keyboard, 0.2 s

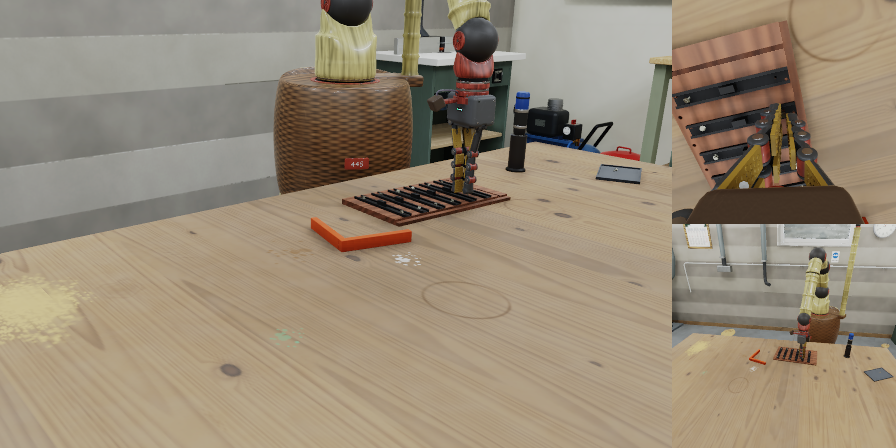R 265 344 1291, 1 100 -1, 44 -1 -90, 5. Base. Camera 389, 0 32 95, 100 -2 0

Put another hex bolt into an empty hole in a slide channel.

> f3 x2
